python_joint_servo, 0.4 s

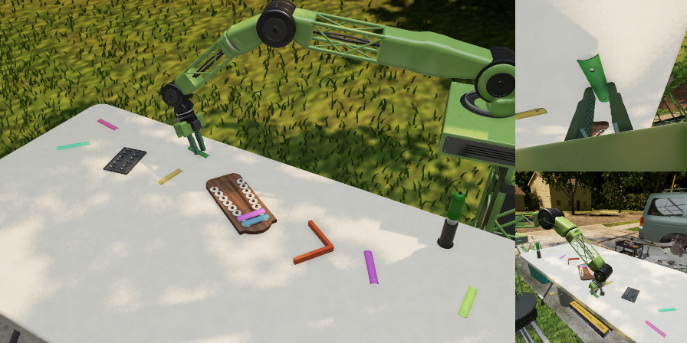R joints -8 78 56 12 69 20, 1000 177 2, -40 14 -91, -32 -95 0, 22. Torso joints 791. Base. Camera 235 1655 1123, 28 -76 -59, -94 -35 1
arm.servo_j([-0.138, 1.361, 0.985, 0.203, 1.199, 0.353])
arm.gripper.move(0.022)
torso.move(0.791)
base.move(0.000, 0.000, 0.000)

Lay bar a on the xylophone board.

arm.servo_j([-0.141, 1.341, 0.987, 0.184, 1.231, 0.281])
arm.gripper.move(0.016)
